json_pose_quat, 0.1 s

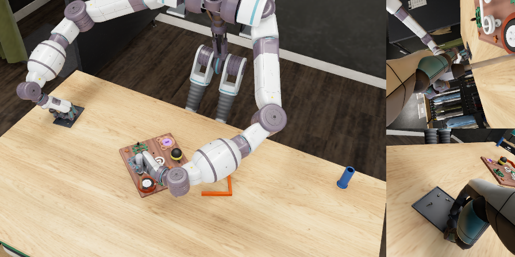R 557 -547 762, -13 -8 -99, -41 91 -2, 3, tips 24 41 133, 26 75 135, 9 54 93. L 804 -41 936, 47 -84 -29, 84 52 -14, 0, tips 82 -119 98, 31 -41 81, 7 -45 72. Base. Camera 1550 543 2149, -64 -26 -72, -43 90 5
{"right": {"position": [0.557, -0.547, 0.762], "rotation": [0.072, 0.206, -0.975, 0.028], "gripper": 0.003, "thumb": [0.024, 0.041, 0.133], "index": [0.026, 0.075, 0.135], "middle": [0.009, 0.054, 0.093]}, "left": {"position": [0.804, -0.041, 0.936], "rotation": [0.489, 0.353, 0.722, -0.339], "gripper": 0.000, "thumb": [0.082, -0.119, 0.098], "index": [0.031, -0.041, 0.081], "middle": [0.007, -0.045, 0.072]}, "base": [0.000, 0.000, 0.000]}

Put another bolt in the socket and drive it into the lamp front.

{"right": {"position": [0.556, -0.548, 0.760], "rotation": [0.072, 0.206, -0.975, 0.029], "gripper": 0.000, "thumb": [0.024, 0.046, 0.133], "index": [0.027, 0.070, 0.135], "middle": [0.009, 0.053, 0.092]}, "left": {"position": [0.804, -0.041, 0.933], "rotation": [0.487, 0.353, 0.723, -0.339], "thumb": [0.084, -0.118, 0.098], "index": [0.031, -0.044, 0.078], "middle": [0.008, -0.049, 0.069]}}
